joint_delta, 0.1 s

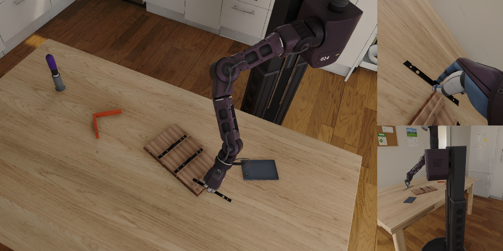R joints -10 84 -31 83 38 -41 82, 323 -597 74, -14 -6 -99, 60 -80 -3, 0, tips 13 31 105, 13 48 106, 5 37 59, -8 34 52, -18 34 47. Torso joints 727. Base. Camera 792 -987 1208, -54 30 -79, 42 90 6

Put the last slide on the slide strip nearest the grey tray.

R445562460514498641448500t501506498i501495499m500500500r500500500l500500501 B500500500
